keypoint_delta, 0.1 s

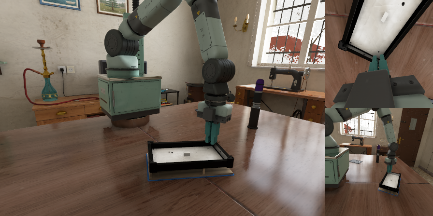R 168 248 519, 0 100 0, -75 0 66, 8. Camera 307, 0 27 96, 100 -2 0

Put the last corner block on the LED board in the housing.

R498498497528500476474500523
